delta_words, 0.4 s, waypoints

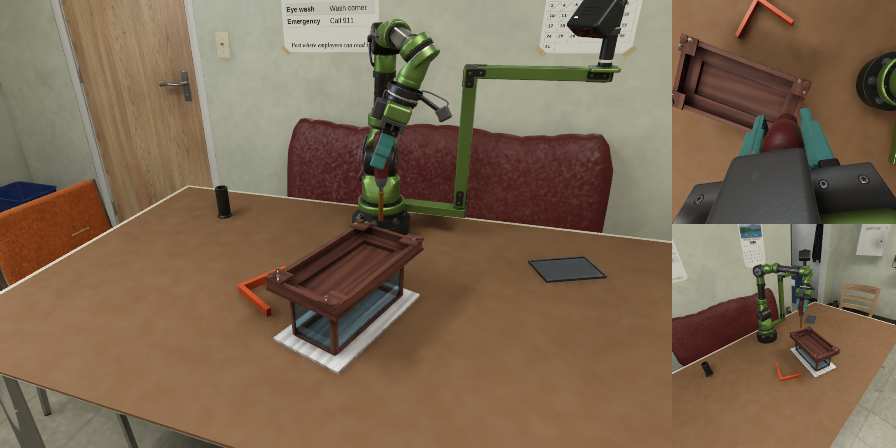R 79 304 939, -34 94 5, 13 0 99, 39. Camera 625, -1 43 90, 100 3 0

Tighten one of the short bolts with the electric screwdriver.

R right 59 up 8 near 48 ccw 11 close 10
